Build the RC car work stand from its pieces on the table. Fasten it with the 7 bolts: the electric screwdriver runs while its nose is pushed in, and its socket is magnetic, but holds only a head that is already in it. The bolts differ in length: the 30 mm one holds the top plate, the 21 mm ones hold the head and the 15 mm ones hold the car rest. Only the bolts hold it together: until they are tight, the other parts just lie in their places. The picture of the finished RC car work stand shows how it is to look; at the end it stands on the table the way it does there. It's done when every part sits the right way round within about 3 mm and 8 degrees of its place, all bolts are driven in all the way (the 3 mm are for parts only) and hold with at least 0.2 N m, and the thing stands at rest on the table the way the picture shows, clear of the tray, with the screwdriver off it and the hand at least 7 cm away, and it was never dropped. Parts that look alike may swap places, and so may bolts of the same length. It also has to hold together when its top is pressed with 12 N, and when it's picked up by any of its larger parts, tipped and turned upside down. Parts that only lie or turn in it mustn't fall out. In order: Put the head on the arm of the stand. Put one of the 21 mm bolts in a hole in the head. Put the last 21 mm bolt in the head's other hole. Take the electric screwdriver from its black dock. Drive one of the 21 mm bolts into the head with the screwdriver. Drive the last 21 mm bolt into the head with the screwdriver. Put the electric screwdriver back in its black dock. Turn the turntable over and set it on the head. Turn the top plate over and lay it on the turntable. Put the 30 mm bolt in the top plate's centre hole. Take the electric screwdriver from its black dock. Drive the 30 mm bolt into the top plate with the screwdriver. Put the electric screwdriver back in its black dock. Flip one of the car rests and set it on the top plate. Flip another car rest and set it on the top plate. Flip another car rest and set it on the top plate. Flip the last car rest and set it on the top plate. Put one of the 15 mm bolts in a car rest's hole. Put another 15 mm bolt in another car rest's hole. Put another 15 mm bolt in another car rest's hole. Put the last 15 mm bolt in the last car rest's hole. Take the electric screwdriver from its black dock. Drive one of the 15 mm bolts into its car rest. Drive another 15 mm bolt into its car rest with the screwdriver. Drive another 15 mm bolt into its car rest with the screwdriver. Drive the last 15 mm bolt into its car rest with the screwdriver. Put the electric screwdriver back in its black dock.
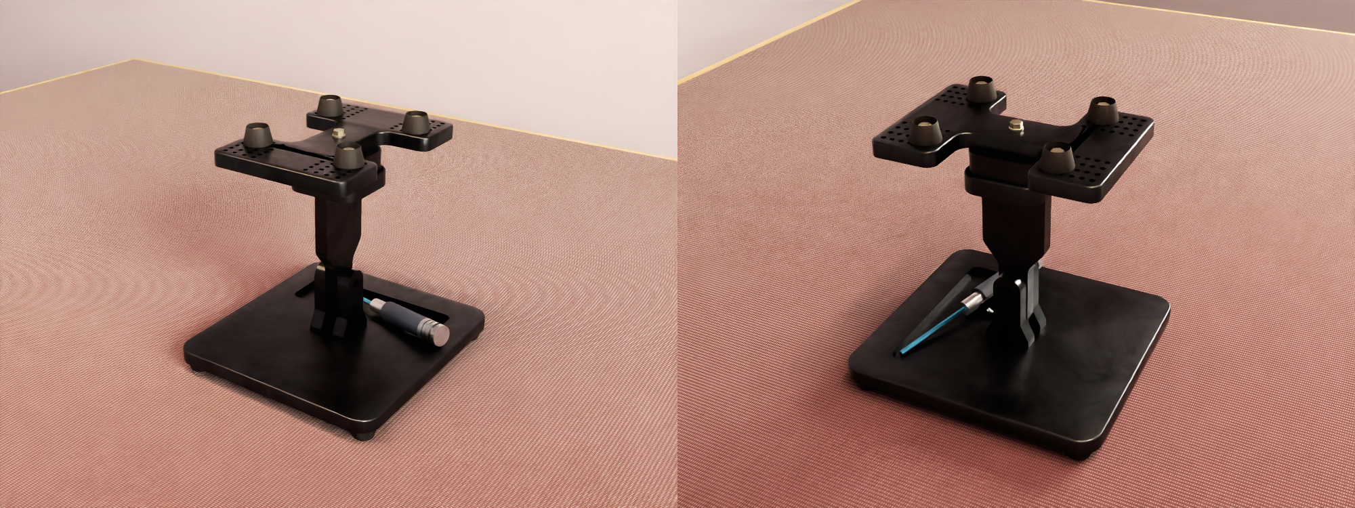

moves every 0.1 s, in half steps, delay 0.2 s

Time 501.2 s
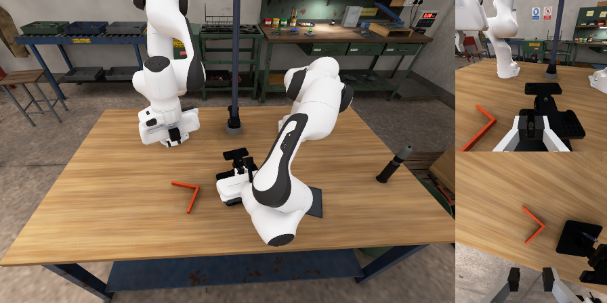C544 R456627389499600499588501548028e438533500 L515640372469514594595500531008e583585413

L489506531
L492508526
L496512518
L499512509
